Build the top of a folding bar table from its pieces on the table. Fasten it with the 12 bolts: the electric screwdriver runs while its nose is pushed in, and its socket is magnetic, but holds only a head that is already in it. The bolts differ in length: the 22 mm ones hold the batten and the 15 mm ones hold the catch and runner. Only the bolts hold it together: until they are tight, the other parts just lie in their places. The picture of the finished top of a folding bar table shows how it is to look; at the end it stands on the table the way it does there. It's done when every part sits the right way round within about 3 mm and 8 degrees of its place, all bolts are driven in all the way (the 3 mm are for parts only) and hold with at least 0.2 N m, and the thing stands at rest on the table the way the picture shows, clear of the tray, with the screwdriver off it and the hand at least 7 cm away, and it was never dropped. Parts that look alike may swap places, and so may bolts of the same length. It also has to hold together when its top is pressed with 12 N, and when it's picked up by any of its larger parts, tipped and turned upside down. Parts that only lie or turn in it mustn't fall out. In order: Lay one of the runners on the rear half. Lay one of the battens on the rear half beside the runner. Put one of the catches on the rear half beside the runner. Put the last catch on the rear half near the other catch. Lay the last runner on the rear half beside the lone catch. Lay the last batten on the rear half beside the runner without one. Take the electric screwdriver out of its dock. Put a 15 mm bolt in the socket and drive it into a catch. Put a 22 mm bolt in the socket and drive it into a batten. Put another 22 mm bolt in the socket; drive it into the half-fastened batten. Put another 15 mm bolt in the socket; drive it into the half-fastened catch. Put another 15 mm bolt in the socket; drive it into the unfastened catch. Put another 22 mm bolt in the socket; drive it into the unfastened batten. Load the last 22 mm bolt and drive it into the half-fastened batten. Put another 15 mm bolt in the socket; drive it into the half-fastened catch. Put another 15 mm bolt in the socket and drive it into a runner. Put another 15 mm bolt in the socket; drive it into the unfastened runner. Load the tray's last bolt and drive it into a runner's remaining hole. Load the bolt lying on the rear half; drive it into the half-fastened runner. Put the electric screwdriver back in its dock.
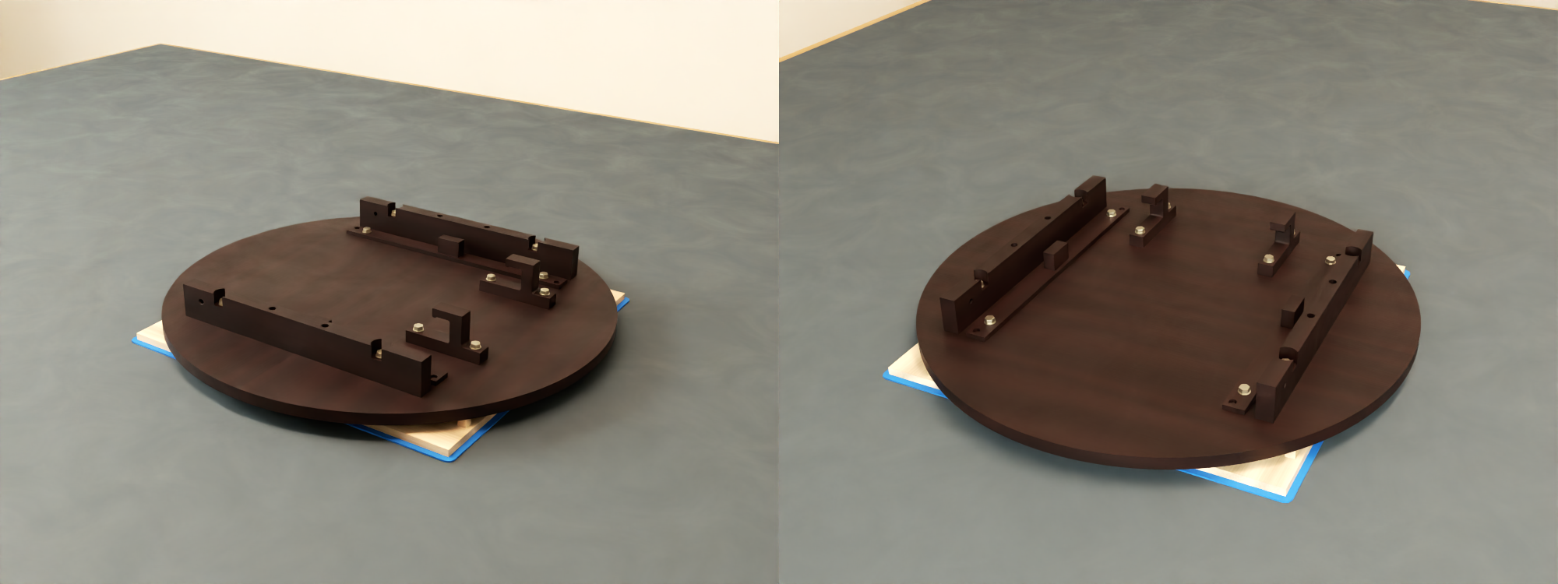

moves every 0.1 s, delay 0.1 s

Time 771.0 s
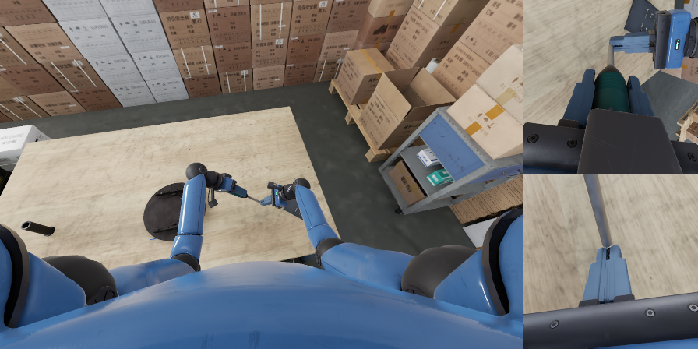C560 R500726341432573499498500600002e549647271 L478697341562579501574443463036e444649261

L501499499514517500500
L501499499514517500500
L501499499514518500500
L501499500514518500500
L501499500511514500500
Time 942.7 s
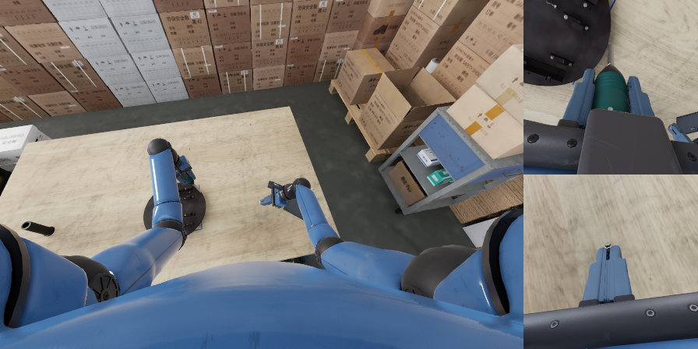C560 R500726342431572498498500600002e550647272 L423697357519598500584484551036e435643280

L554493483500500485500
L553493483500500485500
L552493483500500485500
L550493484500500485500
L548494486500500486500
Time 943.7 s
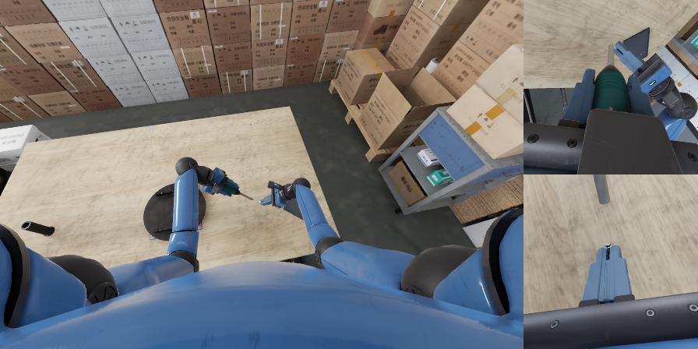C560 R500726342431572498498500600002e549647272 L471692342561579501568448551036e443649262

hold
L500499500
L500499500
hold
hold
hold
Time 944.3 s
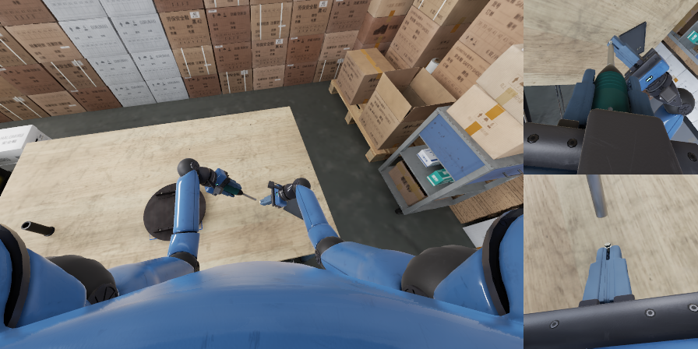C560 R500726342431572498498500600002e549647272 L473691342562578501567446551036e443649262

hold
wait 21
L501500499501501500500
L504502499502503500500
L507505498504504500500
L507507499504505500500
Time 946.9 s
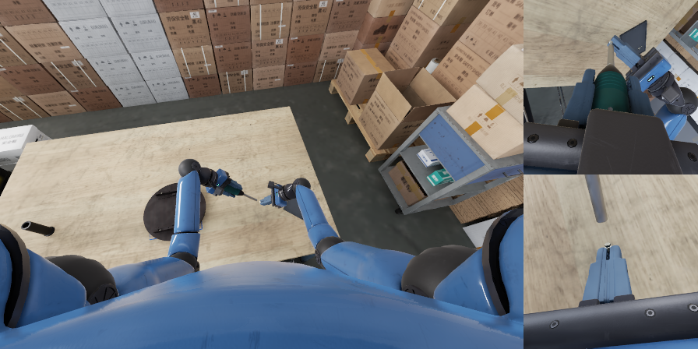C560 R500726342431572498498500600002e550647272 L474693342562578501569445548036e444649262

L507507499504505500500
L506506500504505500500
L505505500505505500500
R501499500 L503503500505506500500
L502502499504506500500
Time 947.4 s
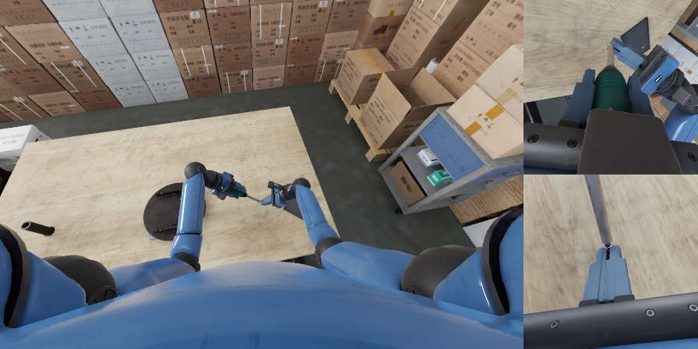C560 R500726342431572498498500600002e549647272 L477697341562579501573442536036e444649261

L502501500504505500500
L501500500505506500500
L501500500509511500500
L500499500512515500500
L500499499513517500500
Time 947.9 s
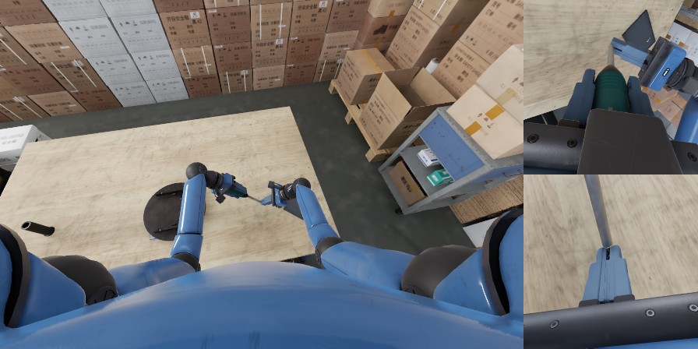C560 R500726342431572498498500600002e549647272 L478697342562579501577439516036e444649261

L500499499514518500500
L501499499514518501500
L500498500514518501500
L500498500513518500500
L500499500513517500500
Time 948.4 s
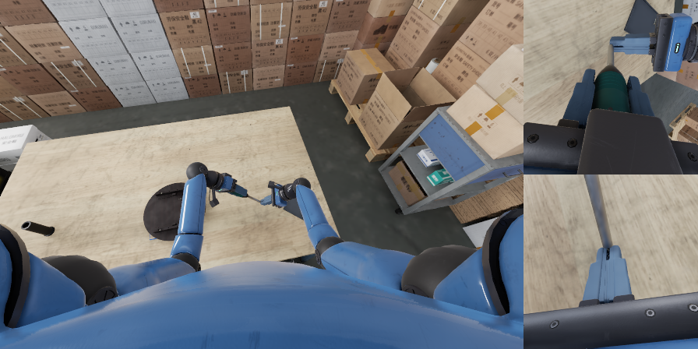C560 R500726342431572498498500600001e549647272 L478697342562579501575442469036e444649262

L500499499514517500500
L500499499514518500500
L500498499514518500500
L500498499513517500500
L500499499513517500500
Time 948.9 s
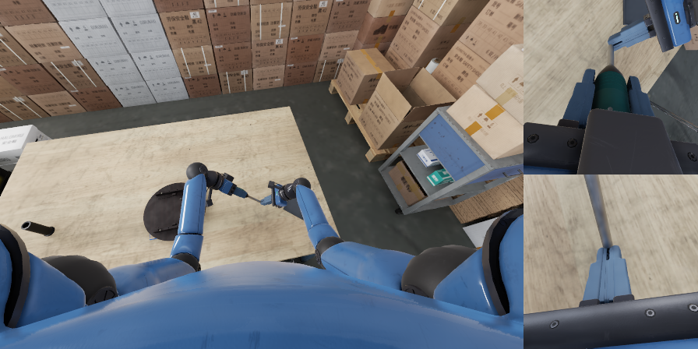C560 R500726342431572498498500600001e550647272 L478697342562579501559455433036e444649261

L501499499512516500500
L501499499507510500500
L501500499
hold
R499499500 L501499499500500500500
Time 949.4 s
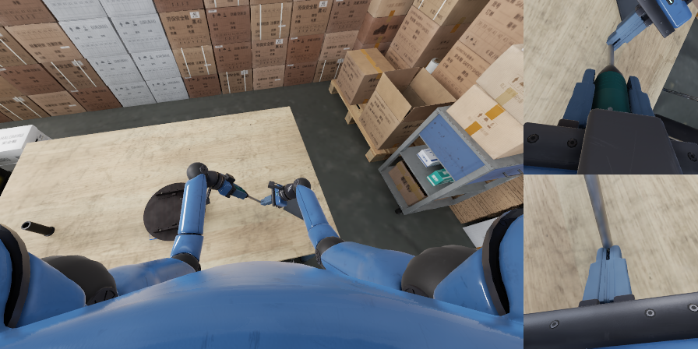C560 R500726342431572498498500600002e550647272 L478697341561579501548464420036e444649261

hold
hold
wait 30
R499500500500501500515
R499500500500501500512
L501499500
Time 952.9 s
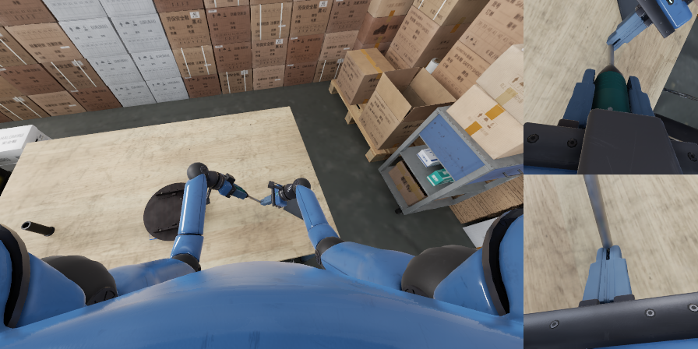C560 R500726342431572499498500600002e549647271 L478697341561579501548465420036e444649261

hold
hold
L498497500
L496494500
L492491499500499500500
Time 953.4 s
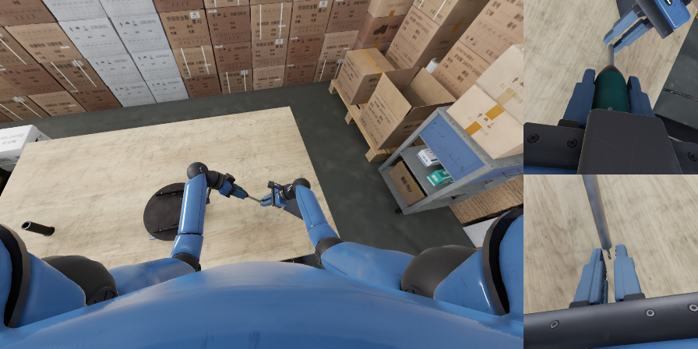C560 R500726342431572499499500600014e549647271 L478697341561579501548464420036e444649261

L486489498500497501500
R505500499501497497500 L476490496500493503500
R513502499501493494520 L467493494499489505500
R525505499502487489500 L459496492499485507500
R536507498504481484500 L453500490498482508500
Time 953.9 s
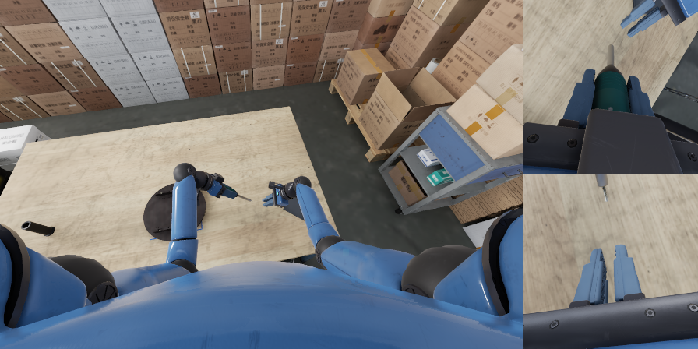C560 R506727342438578493488499599014e550647274 L463693339555583510563467429036e443650255

R546508498506476480500 L450502490497479509500
R553509500508473477500 L449502489497479509500
R555508502510472477500 L448501487496479509500
R553507503512473478500 L447501486495478509500
R553507504514473480500 L447501487494478509500
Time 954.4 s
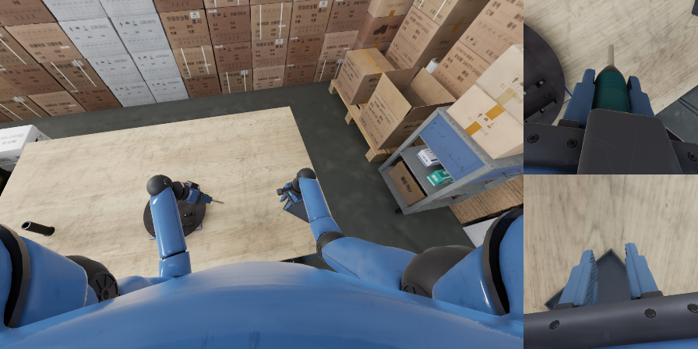C560 R533732342479597488442498582034e551647274 L435694333534592522589476462036e444651246

R554506506517472481500 L449501487493479508500
R551506506518473483500 L450500487493480507500
R545505505517476486500 L451500487493480507500
R534504503513482490500 L451500487493480507500
R521502502509488493500 L450500487492479506500
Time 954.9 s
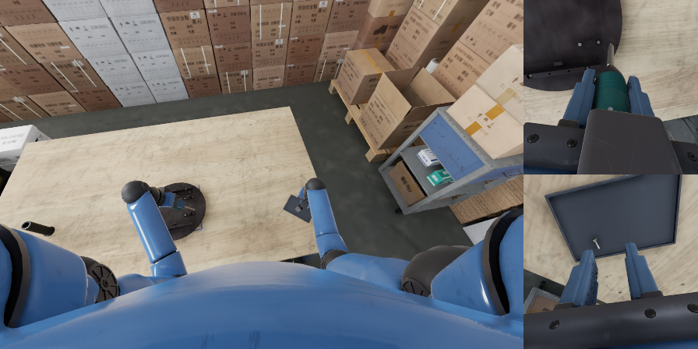C560 R557734345505599512413499550034e553649263 L410694326515597519599485497036e443651248

R510501501505493496500 L449501486491478505500
L449501485491479504500
R501500500 L451501485491480504500
L455501486491480503500
L464504489493484502500
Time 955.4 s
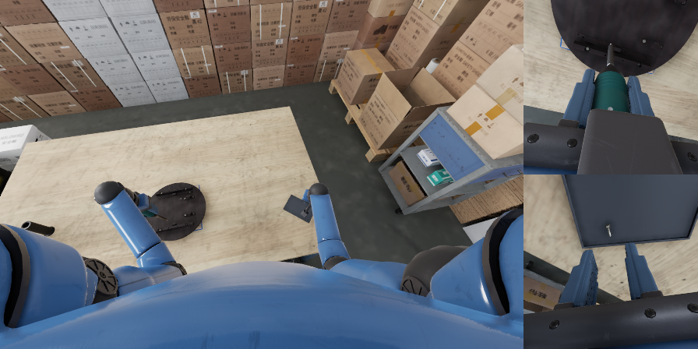C560 R561735345509598519409500542034e553650258 L384696318503600507593495537036e436650255

L473507492495488502500
L484509496497493502500
L494509499
L499507500
L500505500
